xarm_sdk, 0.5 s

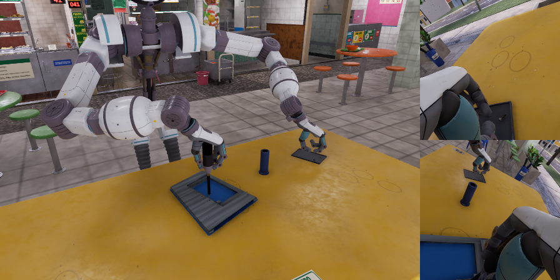R 684 15 938, -5 -2 -100, 17 98 -3, 23, tips 21 30 153, 33 71 154, 9 77 155. L 589 622 796, 9 -4 -99, -71 -70 -4, 0, tips 24 -43 133, 27 -73 135, 9 -54 93. Base. Camera 1529 -368 1458, -83 38 -42, 43 90 -3
right.set_servo_cartesian([683.7, 14.6, 938.5, -178.4, -2.6, 169.9])
right.set_gripper_position(168)
right.move_thumb(21.0, 30.5, 152.5)
right.move_index(33.2, 71.4, 154.1)
right.move_middle(8.7, 77.2, 154.7)
left.set_servo_cartesian([589.3, 622.2, 795.5, -177.8, -5.3, -45.6])
left.set_gripper_position(0)
left.move_thumb(24.0, -43.2, 133.0)
left.move_index(27.0, -73.1, 135.2)
left.move_middle(9.0, -54.1, 93.3)
base.move(0.0, 0.0, 0.0)

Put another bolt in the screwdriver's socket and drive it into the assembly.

right.set_servo_cartesian([683.5, 14.6, 939.8, -178.4, -2.6, 169.9])
right.set_gripper_position(63)
right.move_thumb(23.2, 61.3, 142.6)
right.move_index(30.0, 56.0, 148.2)
right.move_middle(7.7, 58.3, 145.6)
left.set_servo_cartesian([590.1, 639.5, 792.4, -178.7, -6.3, -38.5])
left.move_thumb(24.0, -43.0, 133.1)
left.move_index(26.3, -73.0, 134.7)
left.move_middle(8.9, -54.1, 93.4)
base.move(0.1, 0.0, 0.0)
